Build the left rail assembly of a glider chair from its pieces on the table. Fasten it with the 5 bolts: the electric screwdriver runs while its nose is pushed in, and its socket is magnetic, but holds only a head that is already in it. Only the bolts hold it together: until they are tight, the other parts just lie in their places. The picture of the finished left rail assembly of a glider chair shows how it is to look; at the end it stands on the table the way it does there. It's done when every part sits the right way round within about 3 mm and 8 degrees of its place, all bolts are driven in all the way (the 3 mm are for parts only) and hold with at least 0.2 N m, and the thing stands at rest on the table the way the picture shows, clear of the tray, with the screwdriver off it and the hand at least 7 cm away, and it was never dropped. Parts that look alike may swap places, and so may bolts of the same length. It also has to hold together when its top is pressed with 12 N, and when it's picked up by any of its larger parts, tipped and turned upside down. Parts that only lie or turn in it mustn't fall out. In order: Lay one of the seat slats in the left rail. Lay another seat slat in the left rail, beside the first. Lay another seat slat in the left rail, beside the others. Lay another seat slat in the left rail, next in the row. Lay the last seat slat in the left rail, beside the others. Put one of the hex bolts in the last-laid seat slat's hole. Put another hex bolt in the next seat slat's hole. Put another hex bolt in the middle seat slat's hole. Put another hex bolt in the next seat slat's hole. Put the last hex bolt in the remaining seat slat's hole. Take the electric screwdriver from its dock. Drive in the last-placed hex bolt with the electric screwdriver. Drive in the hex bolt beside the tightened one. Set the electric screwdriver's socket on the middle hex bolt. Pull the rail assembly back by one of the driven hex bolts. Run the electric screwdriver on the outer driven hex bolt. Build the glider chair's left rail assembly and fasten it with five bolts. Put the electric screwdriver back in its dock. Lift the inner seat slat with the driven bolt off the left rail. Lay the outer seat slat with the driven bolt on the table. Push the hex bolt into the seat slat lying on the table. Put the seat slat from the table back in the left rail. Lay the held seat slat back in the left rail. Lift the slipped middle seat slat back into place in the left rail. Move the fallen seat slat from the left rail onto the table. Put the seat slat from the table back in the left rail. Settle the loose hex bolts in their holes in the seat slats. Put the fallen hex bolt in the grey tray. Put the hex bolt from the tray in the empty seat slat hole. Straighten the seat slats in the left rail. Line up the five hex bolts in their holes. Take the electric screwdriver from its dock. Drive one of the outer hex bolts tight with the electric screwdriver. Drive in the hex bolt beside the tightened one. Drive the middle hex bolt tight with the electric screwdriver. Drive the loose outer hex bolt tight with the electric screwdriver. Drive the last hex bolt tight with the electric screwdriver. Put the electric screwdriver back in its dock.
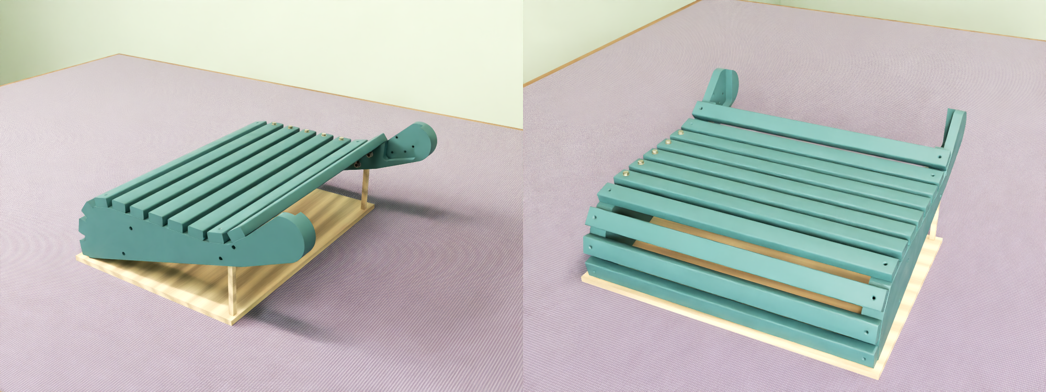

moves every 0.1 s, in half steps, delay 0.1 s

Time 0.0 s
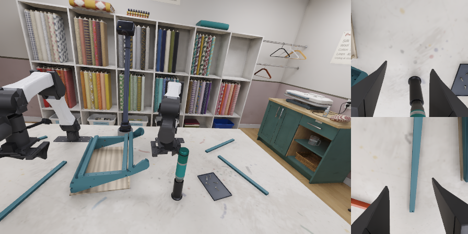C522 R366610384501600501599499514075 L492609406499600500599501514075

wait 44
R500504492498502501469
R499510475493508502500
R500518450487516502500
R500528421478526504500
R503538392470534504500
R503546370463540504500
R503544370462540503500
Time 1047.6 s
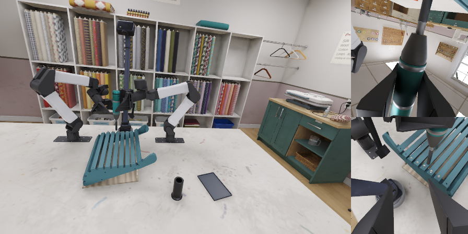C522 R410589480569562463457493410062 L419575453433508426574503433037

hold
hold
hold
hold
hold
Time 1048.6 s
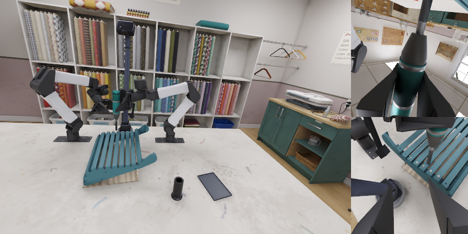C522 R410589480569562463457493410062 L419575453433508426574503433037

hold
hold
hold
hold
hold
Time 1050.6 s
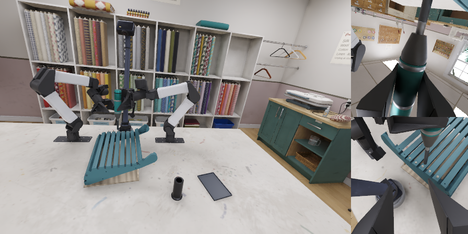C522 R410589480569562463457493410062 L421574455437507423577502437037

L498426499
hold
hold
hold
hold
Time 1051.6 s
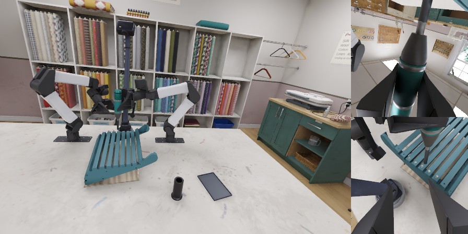C522 R410589480569562463457493410062 L421574455437507423578502437037

hold
hold
hold
hold
hold
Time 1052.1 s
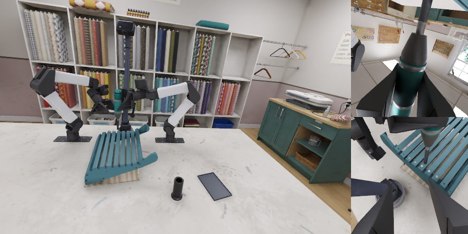C522 R410589480569562463457493410062 L421574455437507423578502437037

hold
hold
hold
hold
hold
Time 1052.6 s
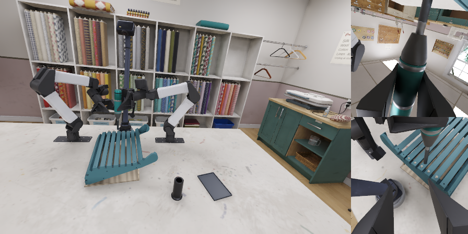C522 R410589480569562463457493410062 L421574455437507423578502437037

hold
hold
hold
hold
hold
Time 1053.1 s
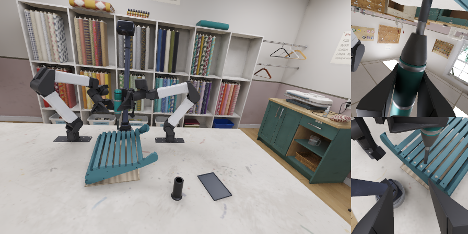C522 R410589480569562463457493410062 L421574455437507423578502437037

hold
hold
hold
hold
hold
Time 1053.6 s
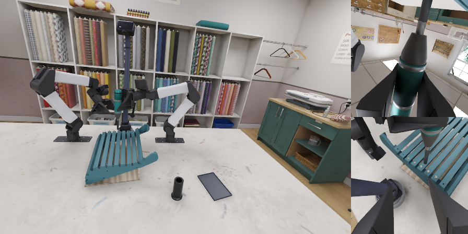C522 R410589480569562463457493410062 L421574455437507423578502437037

hold
hold
hold
hold
hold
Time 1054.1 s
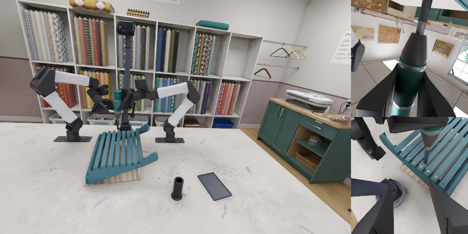C522 R410589480569562463457493410062 L421574455437507423578502437037

hold
hold
hold
hold
hold
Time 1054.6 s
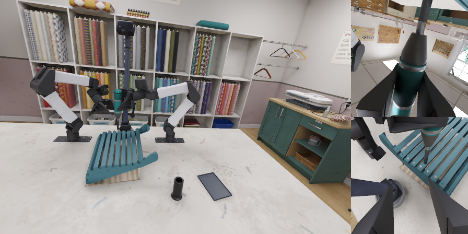C522 R410589480569562463457493410062 L421574455437507423578502437037

hold
hold
hold
hold
hold
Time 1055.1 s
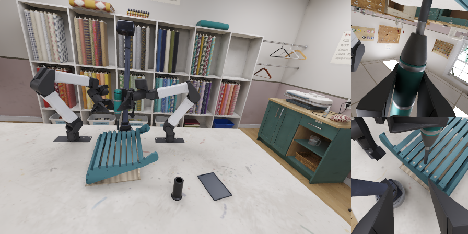C522 R410589480569562463457493410062 L421574455437507423578502437037

hold
hold
hold
hold
hold
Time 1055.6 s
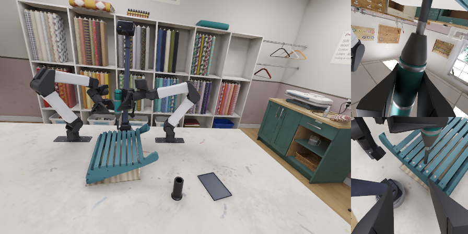C522 R410589480569562463457493410062 L421574455437507423578502437037

hold
hold
L497432503499496531500
L498442514499492525500
L498448520500490523500
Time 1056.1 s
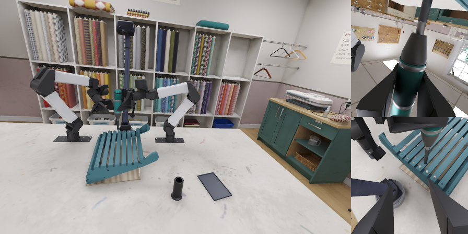C522 R410589480569562463457493410062 L421574455437507423578502437037

L496450520
hold
hold
L497444495
hold
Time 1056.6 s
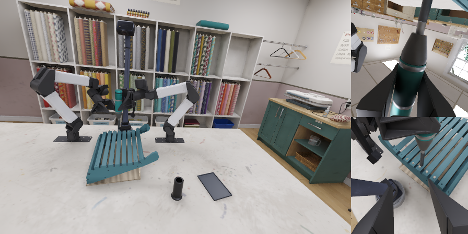C522 R410589480569562463457493410062 L421575458438507422579500438037

hold
hold
hold
hold
hold
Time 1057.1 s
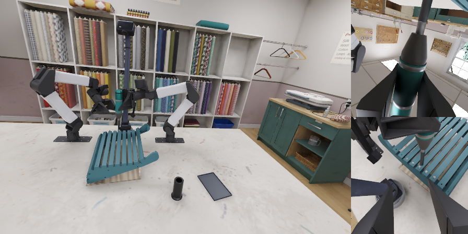C522 R410589480569562463457493410062 L421575458439507421579500439037

hold
hold
hold
hold
hold
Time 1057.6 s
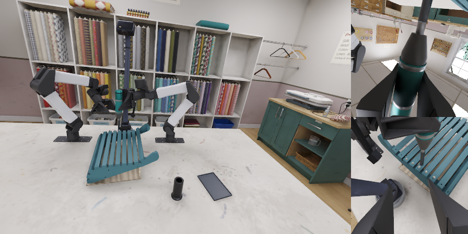C522 R410589480569562463457493410062 L421575458439507421579500439037

hold
hold
hold
hold
hold
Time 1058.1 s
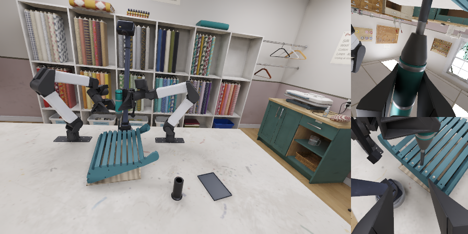C522 R410589480569562463457493410062 L421575458439507421579500439037

hold
hold
hold
hold
hold
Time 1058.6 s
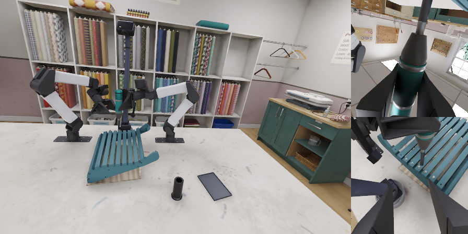C522 R410589480569562463457493410062 L421575458439507421579500439037

hold
hold
hold
hold
hold
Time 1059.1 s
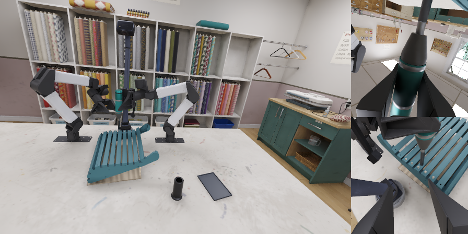C522 R410589480569562463457493410062 L421575458439507421579500439037

hold
hold
hold
hold
hold
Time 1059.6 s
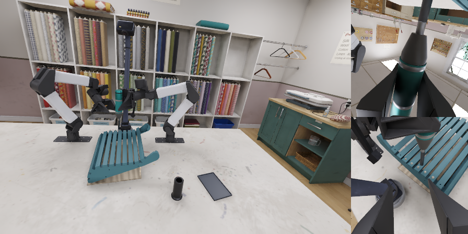C522 R410589480569562463457493410062 L421575458439507421579500439037

hold
hold
hold
hold
hold
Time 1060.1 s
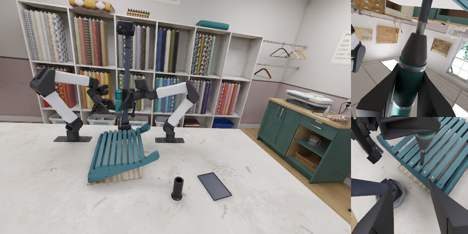C522 R410589480569562463457493410062 L421575458439507421579500439037

hold
hold
hold
hold
hold
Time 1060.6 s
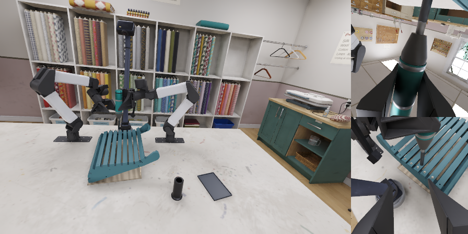C522 R410589480569562463457493410062 L421575458439507421579500439037

hold
hold
hold
hold
hold
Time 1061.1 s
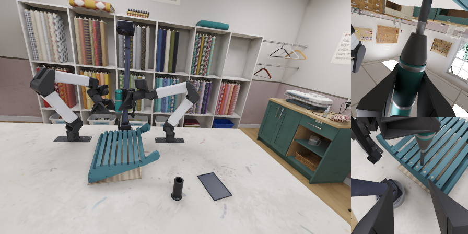C522 R410589480569562463457493410062 L421575458439507421579500439037

hold
hold
L495444503501496525500
L496446507501494525500
L497448512501492523500
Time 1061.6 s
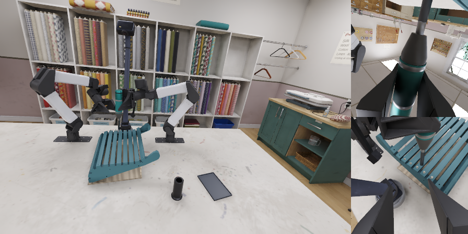C522 R410589480569562463457493410062 L421575458439507421579500439037

L498450514
L501446511501492525500
L505438506502492528500
L506434502502492530500
hold
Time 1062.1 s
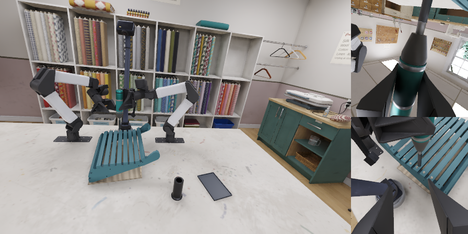C522 R410589480569562463457493410062 L421576460440507420580499440037

L504434499504494530500
L502434499
hold
hold
hold
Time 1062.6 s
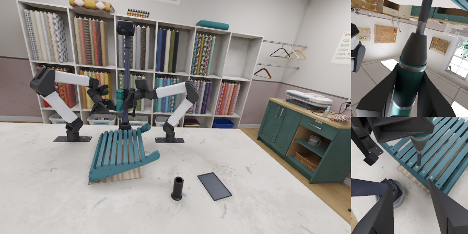C522 R410589480569562463457493410062 L422575460441507419581499441037

hold
hold
hold
hold
hold
